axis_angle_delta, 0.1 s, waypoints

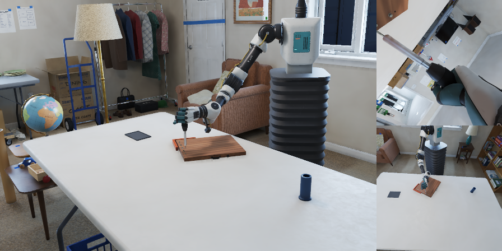R 467 -654 190, 3 -100 0, 100 3 3, 0, tips 34 65 102, 20 38 68, 5 37 68, -10 34 62, -23 34 57. Base. Camera 2206 -254 692, -94 -17 -29, -17 98 -4

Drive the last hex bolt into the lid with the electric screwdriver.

position: 1.5 0.8 0.0; rotation: 0.87 -0.44 -0.22 0.3; thumb: -0.1 0.3 -0.2; index: 0.1 0.8 -1.2; middle: -0.1 0.9 -1.1; ring: 0.0 0.9 -1.1; little: 0.0 0.8 -0.5
base: 0.0 0.0 0.0
